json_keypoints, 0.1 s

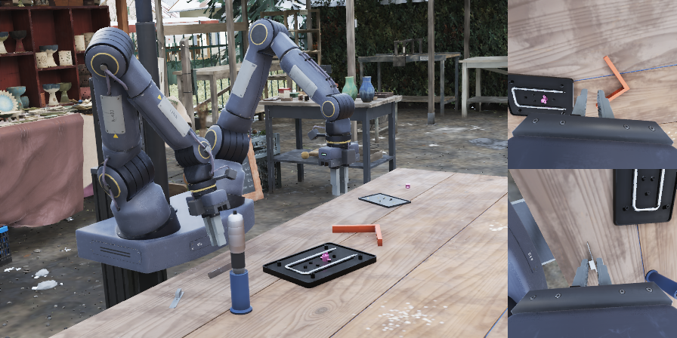R 280 -126 79, 23 4 -97, 95 -23 21, 15. L 431 215 142, -1 0 -100, 25 97 0, 18. Base. Camera 1277 -1310 583, -58 79 -21, 81 58 -6
{"right": {"points": [252.1, -130.7, 195.7, 262.7, -122.1, 75.2, 296.4, -130.2, 82.8]}, "left": {"points": [432.1, 215.5, 261.8, 436.3, 233.9, 141.7, 426.6, 196.7, 141.9]}, "base": [0.0, 0.0, 0.000]}

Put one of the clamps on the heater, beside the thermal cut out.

{"right": {"points": [245.7, -120.4, 181.7, 258.2, -117.9, 61.1, 292.5, -120.2, 69.8]}, "left": {"points": [431.8, 215.1, 261.8, 436.1, 233.6, 141.7, 426.5, 196.4, 141.8]}}
